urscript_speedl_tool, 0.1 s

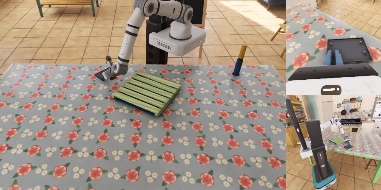R -262 891 1273, -58 61 53, 67 0 74, 12. Base. Camera 1672, 0 64 77, 100 0 0

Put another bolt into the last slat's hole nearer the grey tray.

speedl(in_tool([0.011, -0.005, -0.008, 0.00, 0.00, 0.00]), a=5)
rq_move(227)
set_base([0.000, 0.000, 0.00])
